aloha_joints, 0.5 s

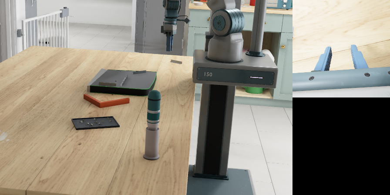R joints 131 32 -16 118 19 39 -63, -268 -254 102, 12 2 -99, 98 -13 12, 40. Torso joints 506. Base. Camera 2161 -149 581, -95 -8 -29, -10 99 4
[2.284, 0.551, -0.275, 2.064, 0.324, 0.677, -1.100, 0.36, 0.506, 0.000, 0.000, 0.000]

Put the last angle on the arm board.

[2.394, 0.719, -0.364, 1.862, 0.406, 0.675, -0.986, 0.36, 0.506, 0.000, 0.000, 0.000]
